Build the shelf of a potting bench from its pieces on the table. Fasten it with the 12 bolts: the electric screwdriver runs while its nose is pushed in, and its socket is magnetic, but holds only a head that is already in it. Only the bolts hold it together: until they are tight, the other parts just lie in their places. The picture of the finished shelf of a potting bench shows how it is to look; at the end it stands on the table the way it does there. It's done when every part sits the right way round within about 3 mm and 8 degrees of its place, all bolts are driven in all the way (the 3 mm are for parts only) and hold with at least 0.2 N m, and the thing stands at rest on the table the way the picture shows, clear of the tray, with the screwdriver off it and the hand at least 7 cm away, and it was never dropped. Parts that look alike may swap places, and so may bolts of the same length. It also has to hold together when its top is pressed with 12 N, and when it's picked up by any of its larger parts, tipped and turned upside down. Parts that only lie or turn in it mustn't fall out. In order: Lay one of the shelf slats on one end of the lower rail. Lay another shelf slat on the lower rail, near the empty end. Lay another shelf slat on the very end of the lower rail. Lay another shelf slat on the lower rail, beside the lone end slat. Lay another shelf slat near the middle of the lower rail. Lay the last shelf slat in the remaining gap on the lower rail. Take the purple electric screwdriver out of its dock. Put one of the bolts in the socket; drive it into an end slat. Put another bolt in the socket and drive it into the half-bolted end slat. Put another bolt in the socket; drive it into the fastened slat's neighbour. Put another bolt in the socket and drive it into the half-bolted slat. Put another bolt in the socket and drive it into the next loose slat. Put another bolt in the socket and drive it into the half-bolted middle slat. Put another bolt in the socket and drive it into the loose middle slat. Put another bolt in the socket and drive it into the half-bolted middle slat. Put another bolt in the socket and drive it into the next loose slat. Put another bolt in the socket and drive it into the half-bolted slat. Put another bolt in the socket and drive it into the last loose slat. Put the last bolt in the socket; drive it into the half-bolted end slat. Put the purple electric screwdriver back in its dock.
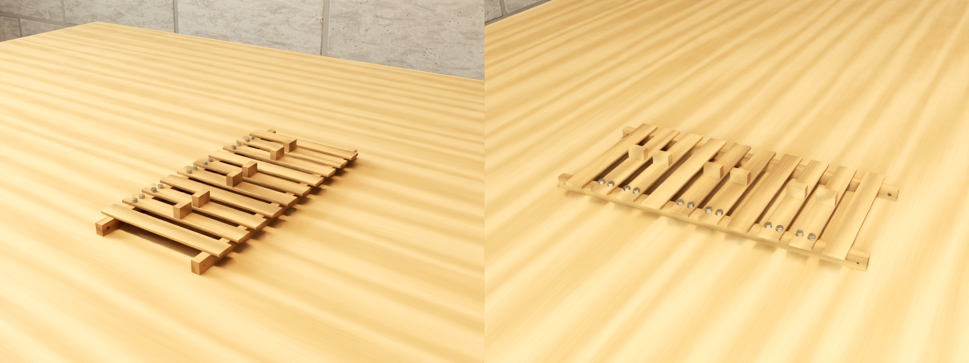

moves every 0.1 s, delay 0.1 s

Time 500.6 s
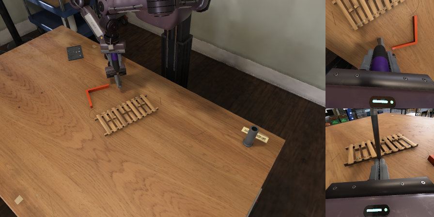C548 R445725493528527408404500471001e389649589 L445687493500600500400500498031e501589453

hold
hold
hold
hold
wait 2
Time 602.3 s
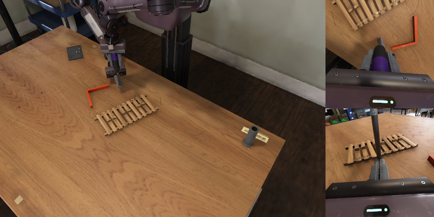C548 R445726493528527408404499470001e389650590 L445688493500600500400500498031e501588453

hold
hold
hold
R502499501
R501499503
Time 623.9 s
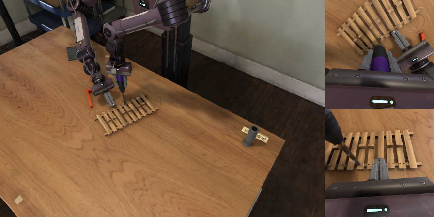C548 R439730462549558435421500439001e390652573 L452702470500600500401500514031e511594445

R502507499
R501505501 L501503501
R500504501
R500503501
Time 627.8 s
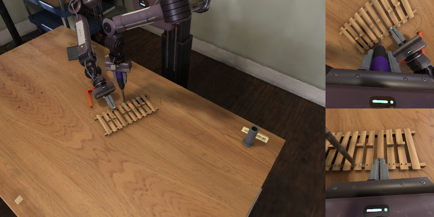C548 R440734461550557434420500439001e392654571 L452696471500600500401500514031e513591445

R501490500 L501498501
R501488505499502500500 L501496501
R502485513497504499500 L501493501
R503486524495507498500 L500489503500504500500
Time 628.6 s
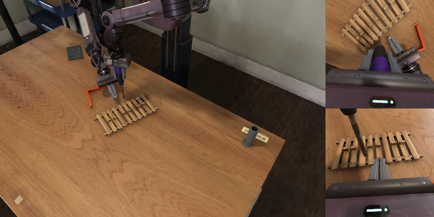C548 R441726476541548422412497452001e391652590 L451690473500600500404500528031e513587447

R505499534490509495500 L495487522500532500500
R505500527491508496500 L494489522500532501500
R505500521493507496500 L494490523500532501500
R505500512495504497500 L495491521500530500500e488488514
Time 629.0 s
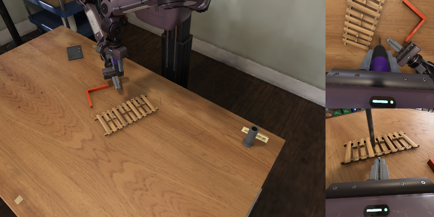C548 R443726491531533411406498466001e395653603 L449685483500600500428500569031e508581452

R505500502497502498500 L496492519500526500500
R504500497 L497496515500521500500
R502500497 L499501511501516500500
L499503507501511501500
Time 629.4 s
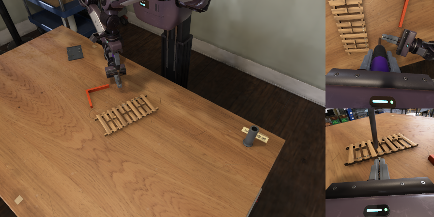C548 R445726493529527408404500470001e397655605 L446682492500600500461500592031e503577458

L500504504
L502503502500501500500
L502501501
hold
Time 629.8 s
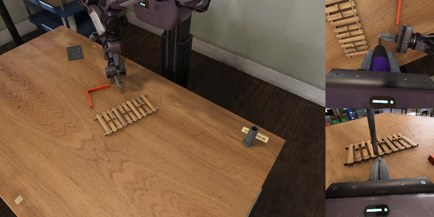C548 R445726493529527408405500470001e397655605 L446684494500600501471499596031e502578458

hold
hold
hold
hold
hold
hold
hold
hold
hold
L501499500
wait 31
L501499500
L500502499
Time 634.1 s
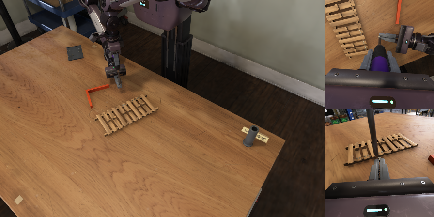C548 R445726493529527408405500470001e397655605 L446685493500600501471499596031e502578458

L499504498
L499504498
L499503499
L500502500
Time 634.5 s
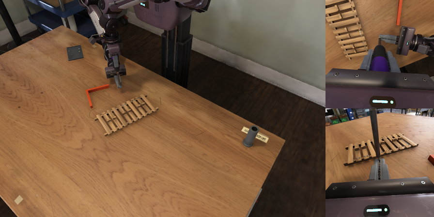C548 R445726493529527408405500470001e397655605 L445687493500600501471499596031e501579458

R502499501 L501501500
L502500500
L502500500
hold
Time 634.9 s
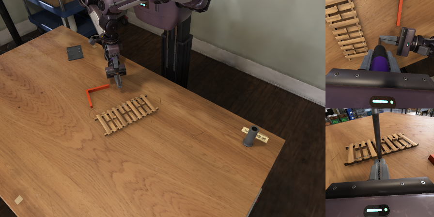C548 R445726493529528408405500470001e397655605 L444687493500600501471499596031e500580458

hold
hold
hold
R501498500
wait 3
L502500501
L503500502
hold
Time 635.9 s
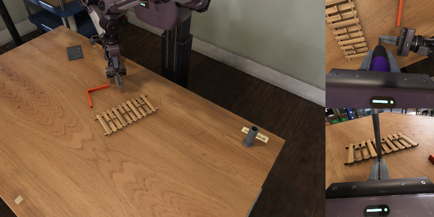C548 R445726493529528408405500470001e397655605 L445688493499600500471499596031e500580458

L503500501
L502500500
hold
hold
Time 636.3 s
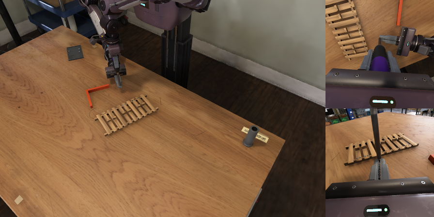C548 R445726493529528408405500470001e397655605 L445688493499600500471499596031e500580458

hold
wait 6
L501500500500490500500
L501500500500477500500
L501500500500465500500e498509496
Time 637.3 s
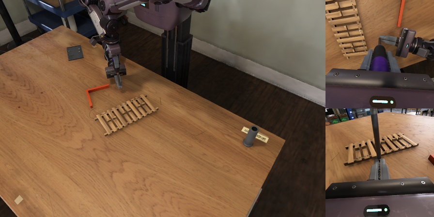C548 R445726493529528408405500470001e397655605 L445688493499600500460499592031e500580458

L502500499500455500500
L502500499500450500500
L503500499500450500500e500514494
L503500500500454500500
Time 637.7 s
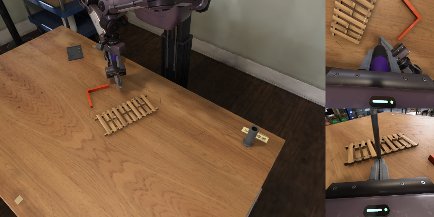C548 R445726493529528408405500470001e397655605 L445688493500600500411500546031e501585455

L502500500500460500500
L502499500500469500500
L502499500500480500500
L502499500500494500500
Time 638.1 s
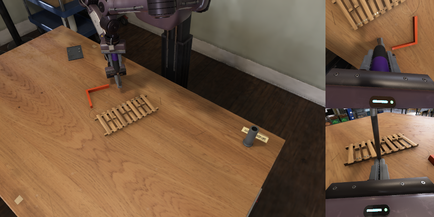C548 R445726493529528408405500470001e397655605 L445688492499600500400499494031e501590452

L501499500500506499500
L501499500499508499500
hold
L502499500500501500500
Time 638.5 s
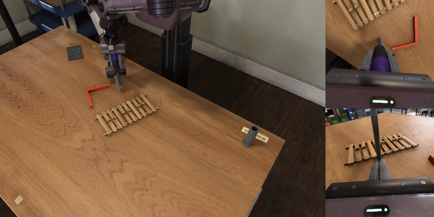C548 R445726493529527408405500470001e397655605 L445688493500600500400500498031e501590453

hold
hold
hold
hold
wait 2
